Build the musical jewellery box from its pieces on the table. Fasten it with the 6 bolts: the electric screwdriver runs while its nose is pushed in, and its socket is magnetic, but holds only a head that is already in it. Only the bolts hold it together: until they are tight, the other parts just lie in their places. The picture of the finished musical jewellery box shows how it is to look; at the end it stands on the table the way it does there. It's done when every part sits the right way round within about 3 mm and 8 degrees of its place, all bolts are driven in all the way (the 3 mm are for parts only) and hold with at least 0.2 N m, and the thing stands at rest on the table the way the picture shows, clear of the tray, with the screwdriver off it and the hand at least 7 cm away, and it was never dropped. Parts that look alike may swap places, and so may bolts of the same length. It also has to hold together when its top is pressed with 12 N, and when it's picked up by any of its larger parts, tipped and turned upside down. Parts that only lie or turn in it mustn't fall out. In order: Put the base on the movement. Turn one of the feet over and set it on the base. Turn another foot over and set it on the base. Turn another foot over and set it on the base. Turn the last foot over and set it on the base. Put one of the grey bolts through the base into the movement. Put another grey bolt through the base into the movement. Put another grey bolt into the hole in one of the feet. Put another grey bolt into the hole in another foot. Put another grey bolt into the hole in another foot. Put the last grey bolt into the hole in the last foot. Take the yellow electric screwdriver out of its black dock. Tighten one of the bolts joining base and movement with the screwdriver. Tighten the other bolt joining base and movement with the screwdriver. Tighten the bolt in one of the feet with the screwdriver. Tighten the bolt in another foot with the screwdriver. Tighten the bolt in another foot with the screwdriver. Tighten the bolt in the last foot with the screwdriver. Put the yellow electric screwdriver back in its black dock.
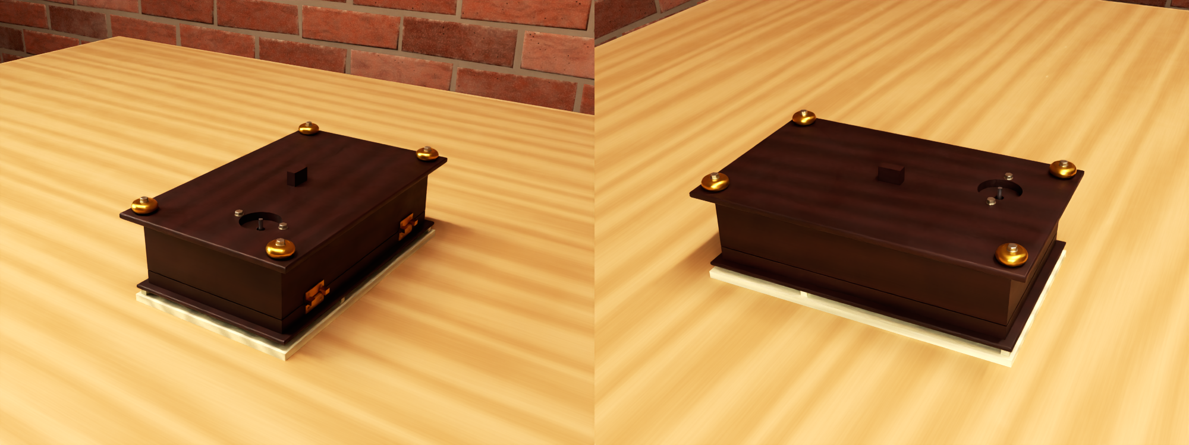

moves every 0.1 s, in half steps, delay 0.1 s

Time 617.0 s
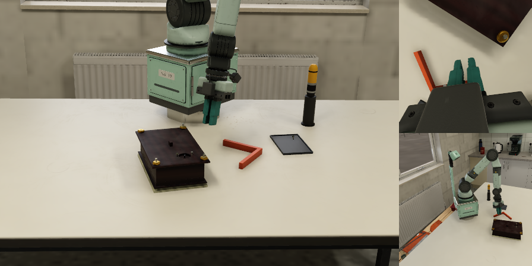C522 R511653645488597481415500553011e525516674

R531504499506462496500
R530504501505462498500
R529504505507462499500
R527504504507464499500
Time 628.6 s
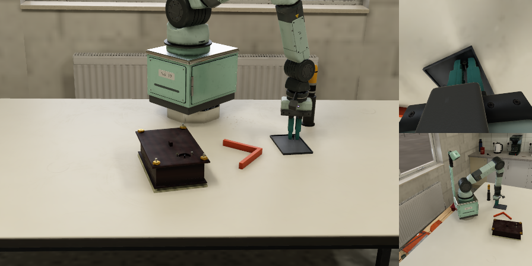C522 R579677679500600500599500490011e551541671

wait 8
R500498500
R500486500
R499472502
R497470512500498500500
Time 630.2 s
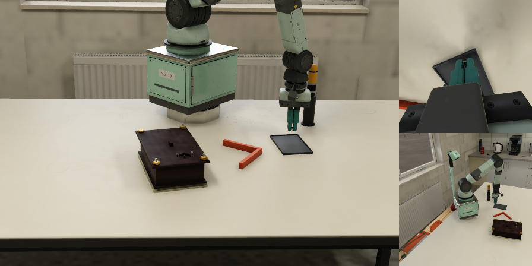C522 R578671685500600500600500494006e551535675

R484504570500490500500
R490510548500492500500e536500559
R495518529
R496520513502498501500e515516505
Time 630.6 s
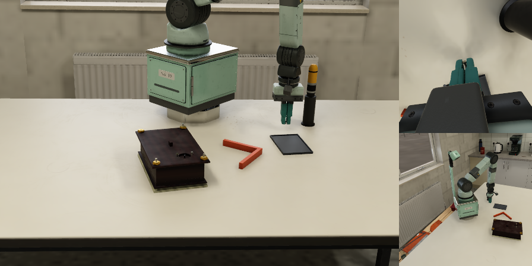C522 R575671699501600500600499501006e560533692

R497516505
R500514500
R501512498
R501512498
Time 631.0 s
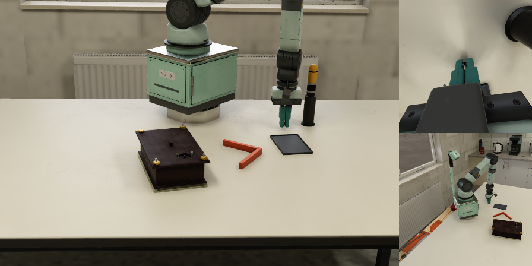C522 R575675701500600501600500502006e563536692

R501512498
hold
R500502500500500500514
R502500501498500499511
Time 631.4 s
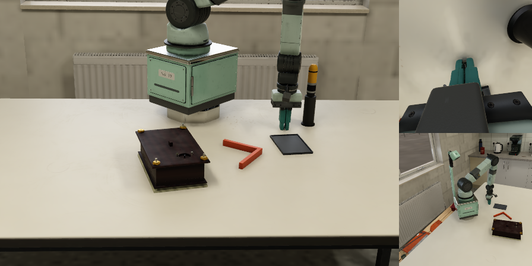C522 R575677701500600501600500502006e563538690

hold
R500500500500500500500
hold
hold
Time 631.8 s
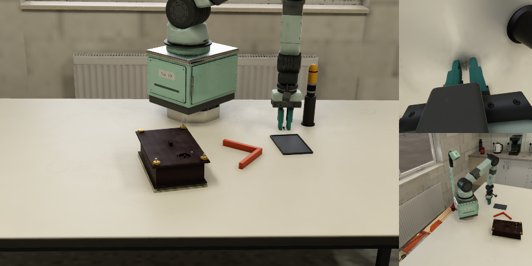C522 R575677701500600500600500502017e563539690

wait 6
R498498499497500501500
R499496497489500499500
R500494496480500499500
R500494496473500500500
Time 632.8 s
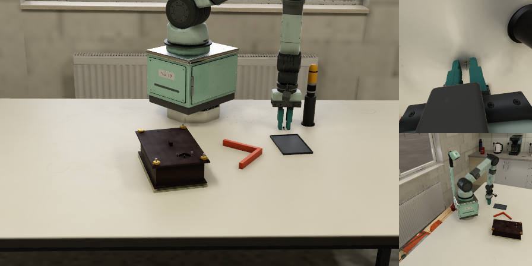C522 R575677701500600497600500502017e563538690

R499494497467500500500
R500494500463500498500
R500494500461500497500
R499496502462500500500
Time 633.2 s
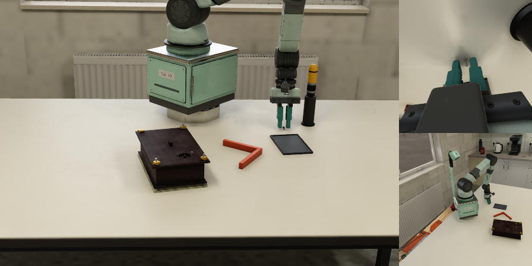C522 R574676700500598478600500502017e567539697

R499498502462500500500
R502498501461500499500
R502498501461500499500
R501496503461500499500
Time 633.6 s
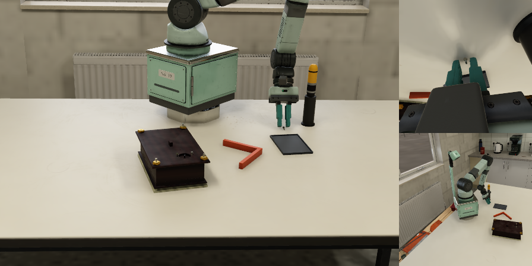C522 R574675700501588452600500502017e574545711

R499496502461500499500
R499498502461500499500
R499498502462500500500
R498498504467500500500
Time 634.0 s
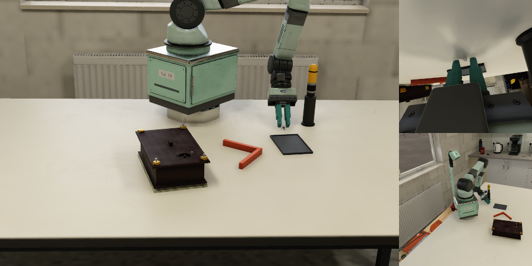C522 R574674701502568427600500502017e580554726

R499498502473500500500
R500500500480500499500
R500500500487500500500
hold
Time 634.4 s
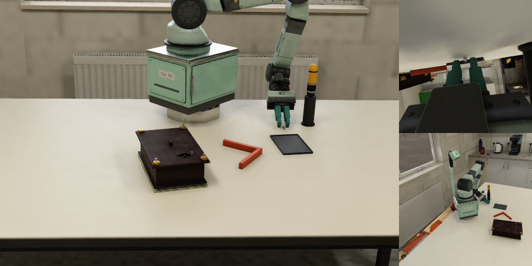C522 R574674701502553415600500502017e582563736

hold
hold
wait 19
R500502500
R500504500500502500500
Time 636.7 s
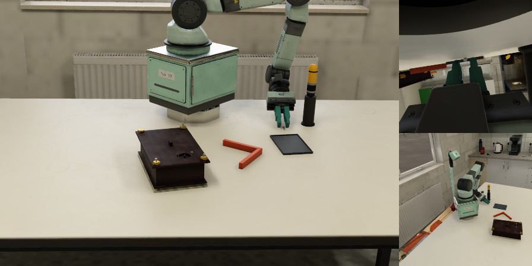C522 R574674701502550414600500502017e582564737

hold
R500502500
R500504500
hold
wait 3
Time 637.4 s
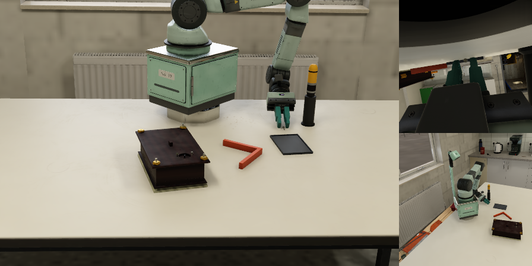C522 R574674701501550413600500501017e582565737

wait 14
R500500500
hold
hold
R502498501
hold
R500500500500500500483
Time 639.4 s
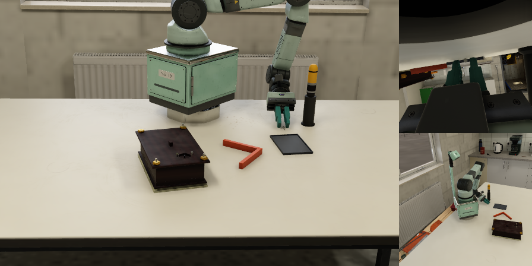C522 R574674701501550414600500501017e582565737

hold
hold
hold
hold
